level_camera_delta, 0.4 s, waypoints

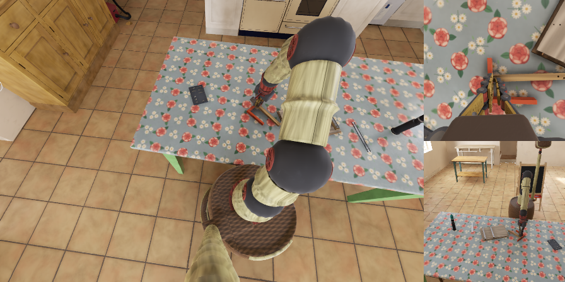R 280 817 610, 7 97 23, 67 12 -73, 6. Base. Camera 1632, 0 91 40, 100 0 0

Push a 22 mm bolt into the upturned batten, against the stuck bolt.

R498504500499503501494 B500500500
